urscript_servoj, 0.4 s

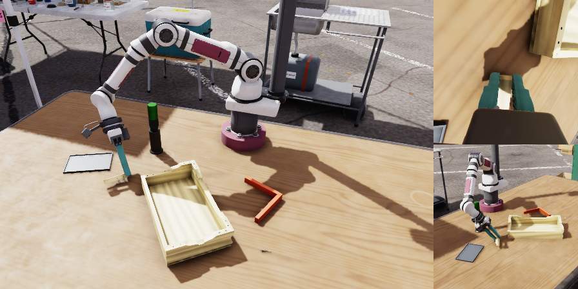R joints 58 60 79 20 71 125, 348 -297 28, 37 44 -82, 63 52 57, 15. Camera 1044 201 688, -79 -23 -56, -29 96 2
servoj([1.0045, 1.0387, 1.3841, 0.3497, 1.2415, 2.1885])
rq_move(206)

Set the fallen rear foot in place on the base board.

servoj([1.0986, 1.1831, 1.2258, 0.3801, 1.5465, 2.0721])
rq_move(255)
